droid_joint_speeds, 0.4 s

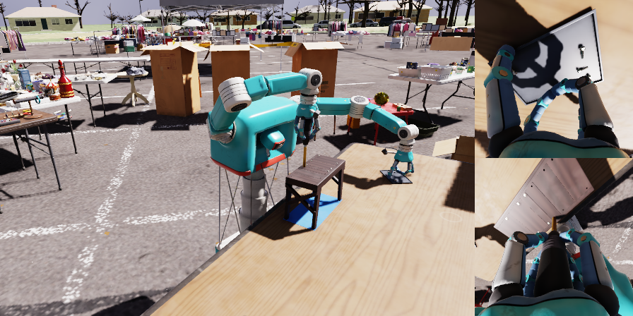R joints 125 56 -83 102 -54 92 62, 389 -124 320, 0 1 -100, -98 -18 0, 28, tips 0 -21 122, 20 0 123, 0 21 122, -20 0 122. L joints 78 63 -84 62 -81 75 172, 572 443 19, 0 0 -100, -93 38 0, 0, tips 0 5 110, 76 0 121, 0 -5 110, -76 0 122. Torso joints 335. Base. Camera 1070 -1144 722, -67 64 -38, 70 71 -2

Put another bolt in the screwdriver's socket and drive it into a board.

[0.00, 0.00, 0.00, 0.01, 0.00, -0.01, 0.02, 0.90, 0.000, 0.000, 0.000, 0.000, 0.000, 0.000, 0.000, 0.000, 0.000, 0.000, 0.000, 0.000, 0.00, 0.00, 0.00, 0.00, 0.00, 0.00, 0.00, 1.00, 0.000, 0.003, 0.003, 0.012, 0.000, -0.005, 0.000, -0.005, 0.005, -0.014, 0.000, -0.008, 0.000, 0.000, 0.000, 0.000]
